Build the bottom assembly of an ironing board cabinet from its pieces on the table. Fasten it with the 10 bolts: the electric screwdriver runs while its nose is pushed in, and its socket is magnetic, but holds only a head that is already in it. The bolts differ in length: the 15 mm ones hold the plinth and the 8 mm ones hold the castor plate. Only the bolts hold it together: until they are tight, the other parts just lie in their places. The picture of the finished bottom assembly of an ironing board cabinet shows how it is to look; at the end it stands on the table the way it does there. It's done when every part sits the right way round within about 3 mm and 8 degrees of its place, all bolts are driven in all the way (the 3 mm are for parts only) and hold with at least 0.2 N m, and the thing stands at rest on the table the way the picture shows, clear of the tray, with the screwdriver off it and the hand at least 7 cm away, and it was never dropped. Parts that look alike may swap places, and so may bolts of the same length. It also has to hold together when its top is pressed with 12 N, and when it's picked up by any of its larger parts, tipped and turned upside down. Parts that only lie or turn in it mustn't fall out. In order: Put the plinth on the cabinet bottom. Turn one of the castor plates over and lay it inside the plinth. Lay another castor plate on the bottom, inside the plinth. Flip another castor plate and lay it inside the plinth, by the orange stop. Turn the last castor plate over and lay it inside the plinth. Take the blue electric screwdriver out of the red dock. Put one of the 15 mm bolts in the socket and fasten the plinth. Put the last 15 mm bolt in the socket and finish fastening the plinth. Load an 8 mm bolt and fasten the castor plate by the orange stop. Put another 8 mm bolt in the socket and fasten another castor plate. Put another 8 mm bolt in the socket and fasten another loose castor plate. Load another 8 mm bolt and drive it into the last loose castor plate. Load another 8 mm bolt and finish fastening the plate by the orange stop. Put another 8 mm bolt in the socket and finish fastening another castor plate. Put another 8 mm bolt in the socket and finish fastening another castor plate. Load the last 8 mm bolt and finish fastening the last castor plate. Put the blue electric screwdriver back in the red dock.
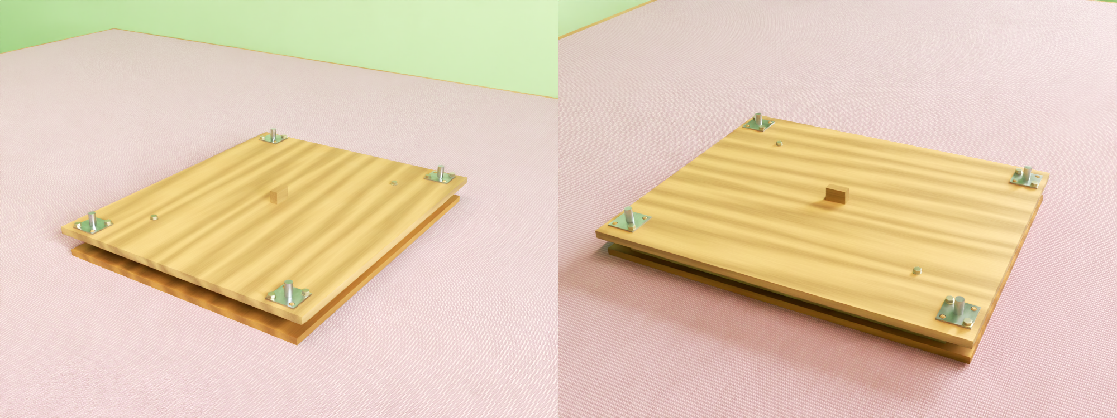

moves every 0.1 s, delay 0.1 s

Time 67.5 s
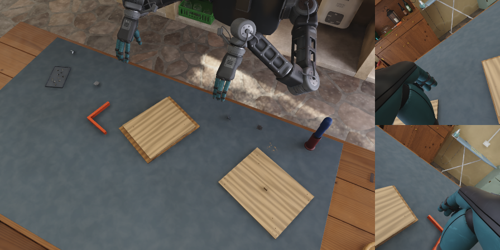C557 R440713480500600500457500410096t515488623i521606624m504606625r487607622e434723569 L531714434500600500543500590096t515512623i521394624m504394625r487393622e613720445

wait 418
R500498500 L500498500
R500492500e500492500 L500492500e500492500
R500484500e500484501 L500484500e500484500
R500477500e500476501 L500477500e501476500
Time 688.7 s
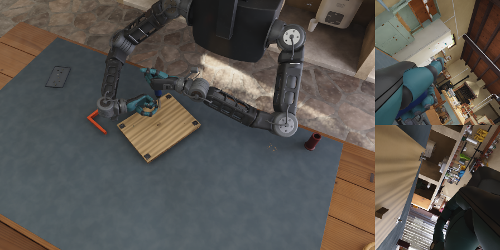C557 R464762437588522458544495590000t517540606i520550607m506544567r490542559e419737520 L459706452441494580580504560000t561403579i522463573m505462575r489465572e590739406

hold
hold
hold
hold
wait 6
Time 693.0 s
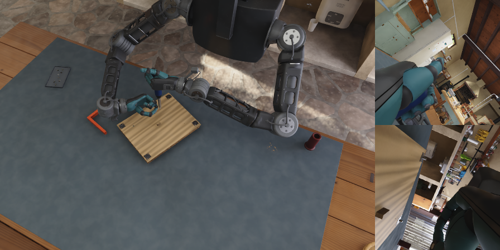C557 R463762437588523458544497590000t517540606i520550607m506544567r490542559e419737520 L459707452441493580580504559000t561403579i522463573m505462575r489465572e590739406

R474502520490498521500t501501499i500501499m500500502r500499502 L528524496499502501500
R468502526487496525500t500499500i499505500m500500505r500499505 L537528496500503501500
R465503529486493527500t500497500i499506501m500500506r500499506 L543528497
R463504531486490527500i499506501m500500502 L544526498499502499500
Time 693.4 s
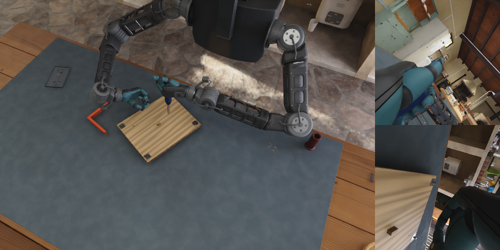C557 R452764446579542456537524590000t518540606i519553607m506544571r490541563e413728530 L472717451443492582582506557000t561403579i522463573m505462575r489465572e603736404

R462504531486487527500m500500502 L537524500498502498500
R462504531487485526500t500498500i499503500m500500502 L526520500498501497500t498499500
R462503531489483525500 L512517501t496498499
R462502533491481524500t500498500 L503513501
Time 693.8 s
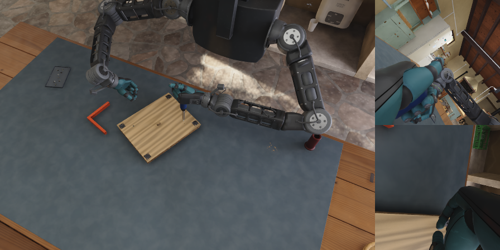C557 R436766459567562460506550586000t517536606i518558608m506544574r490540566e409711543 L486727450444495582582504557000t560402579i522463573m505462574r489465572e619730404

R462501533493479522500i500501500 L499508500
R462500532494477522500t500498500i500501500 Lt498499500
R464499532496476521500i500501500
R464497534497476521500 Lt499500500
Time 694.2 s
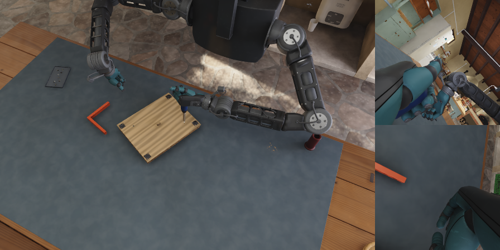C557 R420767473555579472463553576002t517535606i518559608m506544575r490540566e409691553 L486730450444495583583504556000t557401578i522463573m505462574r489465572e620729404

R463496535498476521500 Lt500501500
R463495537499476520500 Lt503502501
R466495536500476520500
R468494536500476520500 Lt501500500
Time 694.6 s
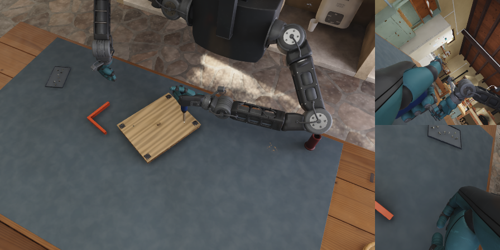C557 R404766489537592486426539555003t517534606i518560608m506544575r490540566e414668559 L486730450444495583583504556000t558402579i522463573m505462574r489465572e620729403

R468494536501475520500 Lt498499499
R469492536501475519500 Lt496498499
R473492533501476517500
R479492528501479515500
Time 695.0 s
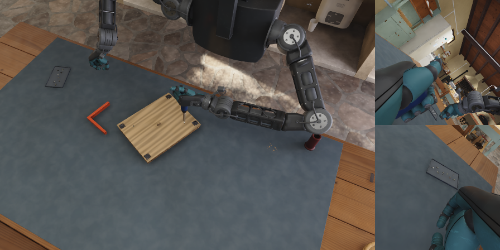C557 R390764504514599496404514524003t517534606i518560608m506544575r490540566e424650562 L486730450444495583583504556000t556401578i522463573m505462574r489465572e620729403

R486494520501484511500
R491496512501490507500
R495499505501495503500 Lt499500500
hold
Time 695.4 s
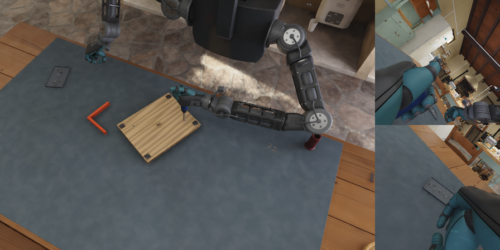C557 R384762512501600499400501503003t517534606i518560608m506544575r490540566e431643565 L486730450444495583583504556000t555400578i522463573m505462574r489465572e620729403

hold
R500500500
hold
hold
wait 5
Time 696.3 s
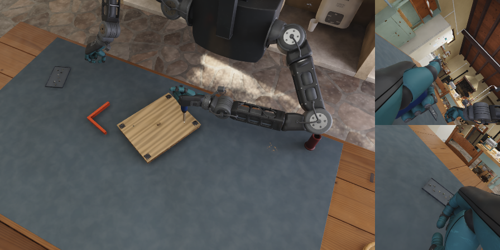C557 R384762512500600500400500503003t517534606i518560608m506544575r490540566e431643565 L486730450444495583583504556000t555400578i522463573m505462574r489465572e620729403

hold
hold
hold
hold
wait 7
